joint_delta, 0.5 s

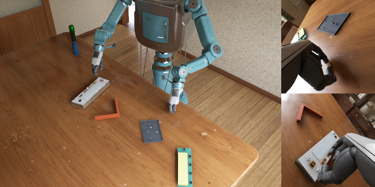R joints 49 13 -32 89 19 -81 20, 611 -117 84, 0 0 -100, 98 22 0, 19, tips 17 23 106, 17 71 108, 6 44 74. L joints 40 42 -33 85 23 -66 47, 591 374 0, 0 0 -100, -93 -36 0, 4, tips 18 -34 106, 19 -61 107, 6 -44 65. Torso joints 255. Base. Camera 1599 821 1044, -64 -42 -64, -54 84 -1

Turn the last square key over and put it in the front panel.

R500500500500500500500499t500500500i500500500m500500499 L529520521559535421496496t500497499i500503499m500500500
